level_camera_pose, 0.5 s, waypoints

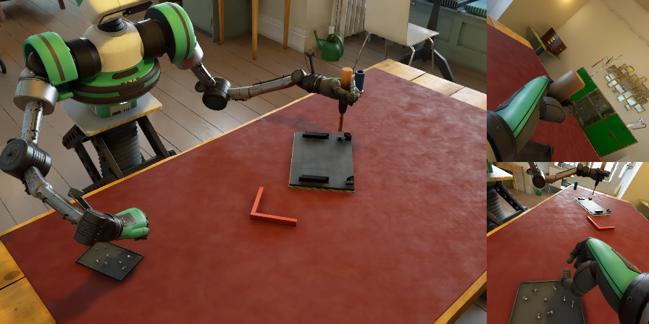R -295 891 948, -19 90 39, 77 -11 63, 3, tips 18 34 106, 18 60 108, 6 43 74, -10 41 66, -21 39 60. L 335 723 1375, 19 -4 -98, -98 2 -19, 0, tips 14 -44 122, 23 -45 124, 5 -46 123, -9 -35 68, -22 -35 66. Base. Camera 1720, 0 58 82, 100 0 0
R426723487481590539577489563003t500500500i500500500m500500500r500500500l500500500 L584681594519496402402502481000t500500500i500500500m500500500r500500500l500500500 B500500500

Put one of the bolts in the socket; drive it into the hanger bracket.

R413730481482597515566501575003 L588690598526496403403502474000t504479490i493517491m500510493r500496495l500495492 B500499500
